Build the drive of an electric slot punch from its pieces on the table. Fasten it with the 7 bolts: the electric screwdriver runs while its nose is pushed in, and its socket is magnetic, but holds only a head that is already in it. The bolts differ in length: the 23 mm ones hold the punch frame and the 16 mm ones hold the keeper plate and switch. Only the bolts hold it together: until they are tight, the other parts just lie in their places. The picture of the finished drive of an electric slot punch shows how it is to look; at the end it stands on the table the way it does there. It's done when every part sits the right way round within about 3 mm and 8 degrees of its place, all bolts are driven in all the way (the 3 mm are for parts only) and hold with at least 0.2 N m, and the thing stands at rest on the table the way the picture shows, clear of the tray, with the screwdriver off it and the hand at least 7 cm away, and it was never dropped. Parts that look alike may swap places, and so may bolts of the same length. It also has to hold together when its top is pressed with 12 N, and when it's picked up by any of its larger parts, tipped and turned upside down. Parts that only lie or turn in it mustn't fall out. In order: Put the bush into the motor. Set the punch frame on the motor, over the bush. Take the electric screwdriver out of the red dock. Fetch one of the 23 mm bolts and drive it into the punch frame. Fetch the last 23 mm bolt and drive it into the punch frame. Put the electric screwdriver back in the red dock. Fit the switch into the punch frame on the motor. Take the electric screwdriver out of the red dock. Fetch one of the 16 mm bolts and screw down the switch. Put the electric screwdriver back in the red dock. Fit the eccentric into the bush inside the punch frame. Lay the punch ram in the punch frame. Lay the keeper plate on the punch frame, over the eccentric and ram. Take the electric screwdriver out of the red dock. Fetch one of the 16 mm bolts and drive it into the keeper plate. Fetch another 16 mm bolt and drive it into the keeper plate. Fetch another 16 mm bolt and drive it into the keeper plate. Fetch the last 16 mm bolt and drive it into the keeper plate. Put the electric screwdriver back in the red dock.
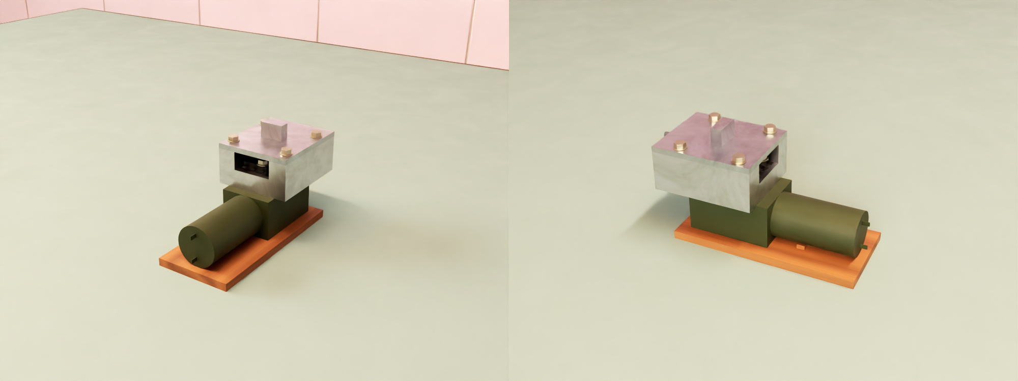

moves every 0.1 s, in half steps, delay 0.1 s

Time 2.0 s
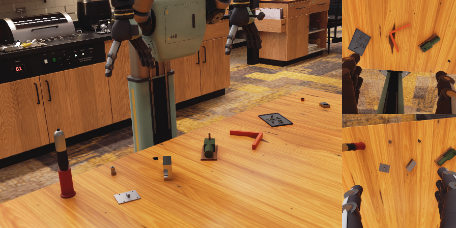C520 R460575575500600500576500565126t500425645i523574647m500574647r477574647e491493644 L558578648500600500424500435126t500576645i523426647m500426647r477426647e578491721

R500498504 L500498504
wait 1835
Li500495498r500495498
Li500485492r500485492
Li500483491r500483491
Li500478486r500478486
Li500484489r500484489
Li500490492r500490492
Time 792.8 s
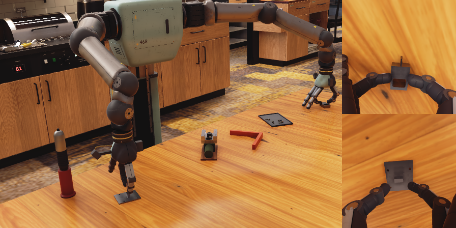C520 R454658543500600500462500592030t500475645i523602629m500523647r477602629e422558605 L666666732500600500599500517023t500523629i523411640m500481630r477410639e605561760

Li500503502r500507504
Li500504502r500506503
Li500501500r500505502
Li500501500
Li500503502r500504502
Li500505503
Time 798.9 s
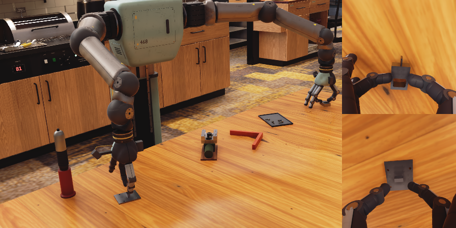C520 R455658543500600500462500592030t500475645i523602629m500523647r477602629e422558605 L666663731500600499599500516023t500523629i523422645m500482631r477422645e605559763

L433470453500506500500
L417478444500504500500
L411484441500504500500
L410486439500506500500
L415486439
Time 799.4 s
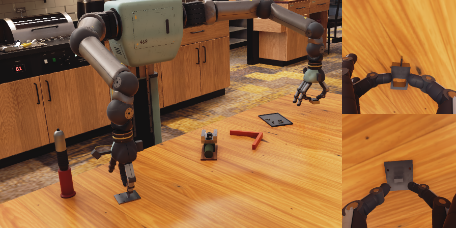C520 R454658543500600500462500592030t500475645i523602629m500523647r477602629e422558605 L647656718501600499599500511023t500523629i523422645m500482631r477422645e603556771

L415486439501504502500e505490478
L415488444499506503500
L412488443498506501500
L407490441500504500500
L409490440500504500500
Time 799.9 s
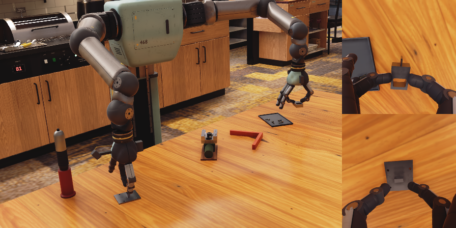C520 R454658543500600500462500592030t500475645i523602629m500523647r477602629e422558605 L624653701500600499600500507023t500523629i523422645m500482631r477422645e604554768

L413490440501506502500
L415488439e504488436
L415488439498504501500
L415486439498506501500
L412486438498506501500
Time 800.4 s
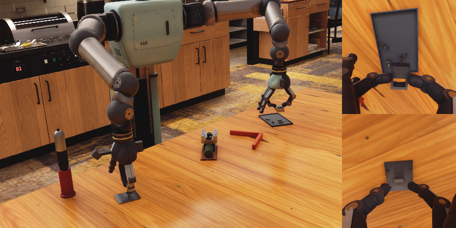C520 R454658543500600500462500592030t500475645i523602629m500523647r477602629e422558605 L600651684500600499600500503023t500523629i523422645m500482631r477422645e605552753

L413488440500504500500
L413488440500504500500
L411488441499506503500e481486409
L409488442499506503500e473470404
Re512504501 L409486442498504501500
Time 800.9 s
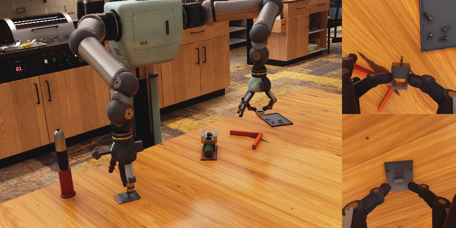C520 R454658543500600500462500592030t500475645i523602629m500523647r477602629e422558605 L576648667500600500600500497023t500523629i523422645m500482631r477422645e603550730

L410488443500504500500e460486408
L413486440500506500500e448470407
L413484435
L416490441500504500500e444492416
L418488442498506501500
